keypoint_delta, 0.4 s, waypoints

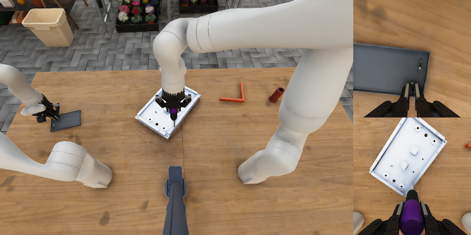R -12 584 371, -1 100 2, 100 1 3, 31. L -638 780 447, -1 100 0, -93 0 -37, 9. Camera 808, 0 87 49, 100 0 0

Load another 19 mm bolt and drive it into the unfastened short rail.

R501506501529500499468500498 L500502500505500502495500498
